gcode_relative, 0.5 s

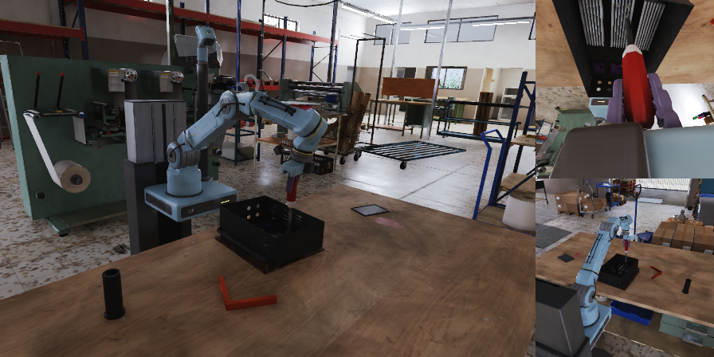R 681 9 244, -20 -5 -98, 25 -97 0, 27. Base. Camera 1338 -778 559, -67 69 -28, 70 71 4

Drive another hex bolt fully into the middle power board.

G91 G1 X-5.2 Y-0.3 Z-28.2 A0.0 B0.0 C0.0 S0.3
